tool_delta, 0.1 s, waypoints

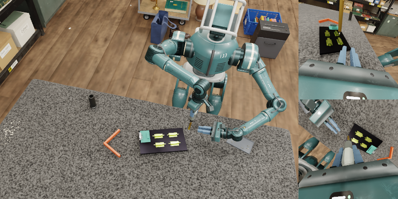R 271 1067 756, 0 100 0, -67 0 -74, 27. L 342 1258 772, -91 27 31, 33 3 94, 13. Base. Camera 1359, 3 79 62, 100 -3 0

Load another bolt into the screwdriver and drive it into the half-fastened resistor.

R498524515500499498473 L491506477498489507501 B500500500
